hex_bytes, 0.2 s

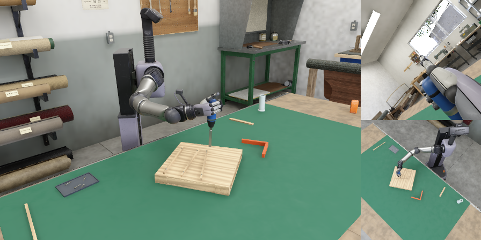R 146 340 1060, 86 -19 47, 46 -11 -88, 0, tips 57 79 66, 18 41 77, 4 33 72, -9 30 68. Base. Camera 654, -2 37 93, 100 4 0

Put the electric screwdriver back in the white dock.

7F7807809800800800FFF80080080080080080080080080080080080095891D7C0
